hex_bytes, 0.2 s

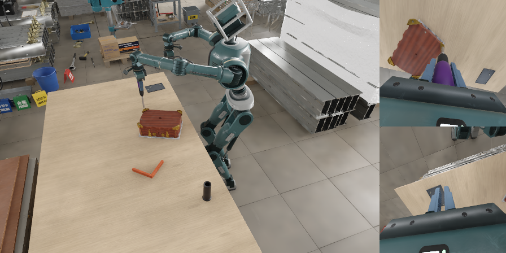R -157 961 1866, 6 100 1, 23 -1 -97, 9. L -327 907 1465, -1 100 0, -38 0 93, 34. Base. Camera 1185, -1 65 76, 100 2 0

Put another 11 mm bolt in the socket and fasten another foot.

8207B181481176B735E9A800800800800800800FFF800800800
